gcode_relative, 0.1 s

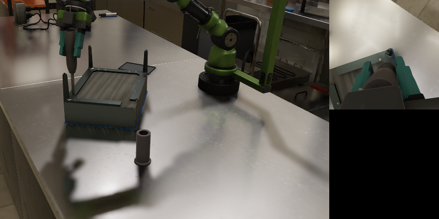R 624 10 231, 30 32 -90, 71 -71 -2, 37. Camera 977 1098 604, -49 -75 -44, -85 52 5

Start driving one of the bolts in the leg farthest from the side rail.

G91 G1 X0.0 Y0.0 Z2.9 A0.0 B0.0 C0.0 S26.2
